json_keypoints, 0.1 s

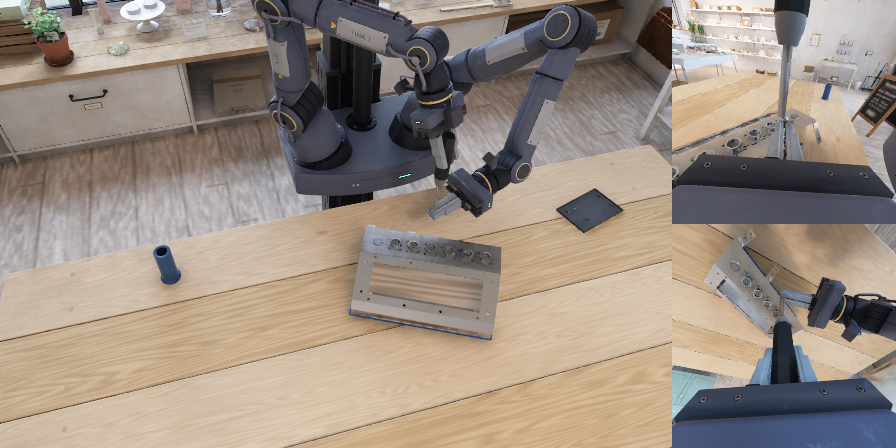R 443 27 338, 32 19 -93, -51 86 0, 28. L 428 31 160, 27 -95 -17, -96 -27 1, 2. Base. Camera 1204 -411 1092, -64 17 -75, 27 96 -1
{"right": {"points": [404.5, 4.3, 449.8, 454.9, 6.8, 338.3, 430.3, 47.9, 338.3]}, "left": {"points": [396.0, 145.2, 180.9, 417.5, 28.4, 160.6, 438.3, 34.3, 160.3]}, "base": [0.0, 0.0, 0.000]}

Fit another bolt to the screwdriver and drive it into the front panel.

{"right": {"points": [402.0, 3.9, 448.5, 445.3, 18.3, 337.0, 435.0, 35.5, 337.0]}, "left": {"points": [387.5, 143.3, 181.3, 417.5, 28.5, 161.2, 436.6, 35.2, 161.1]}, "base": [0.0, 0.1, 0.000]}
